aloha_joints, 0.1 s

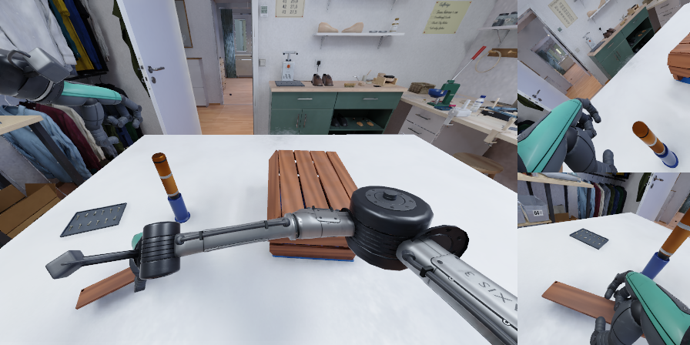R joints 90 -1 -94 98 43 -59 90, 378 269 806, -21 35 -91, 89 46 -3, 19, tips 17 23 107, 17 70 108, 6 45 63, -10 43 56, -22 42 51. L joints 81 70 -38 107 77 -77 17, 571 305 1047, 17 -5 -98, -95 26 -18, 30, tips 16 -15 107, 16 -78 108, 7 -43 74, -10 -40 66, -21 -39 60. Torso joints 162. Base. Head 0 23. Camera 197 0 1217, 81 0 -59, 0 -100 0
[1.421, 1.215, -0.669, 1.872, 1.344, -1.336, 0.297, 0.32, 0.016, -0.015, 0.107, 0.016, -0.078, 0.108, 0.007, -0.043, 0.074, -0.010, -0.040, 0.066, -0.021, -0.039, 0.060, 1.566, -0.018, -1.644, 1.711, 0.759, -1.030, 1.577, 0.20, 0.017, 0.023, 0.107, 0.017, 0.070, 0.108, 0.006, 0.045, 0.063, -0.010, 0.043, 0.056, -0.022, 0.042, 0.051, 0.162, 0.000, 0.000, 0.000, 0.000, 0.400]

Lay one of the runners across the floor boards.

[1.421, 1.216, -0.668, 1.872, 1.344, -1.336, 0.297, 0.32, 0.016, -0.015, 0.107, 0.016, -0.078, 0.108, 0.007, -0.043, 0.074, -0.010, -0.041, 0.065, -0.021, -0.039, 0.060, 1.598, 0.024, -1.572, 1.818, 0.839, -1.216, 1.689, 0.05, 0.016, 0.027, 0.105, 0.018, 0.064, 0.105, 0.006, 0.044, 0.063, -0.010, 0.043, 0.056, -0.021, 0.041, 0.051, 0.162, 0.000, 0.000, 0.000, 0.001, 0.400]
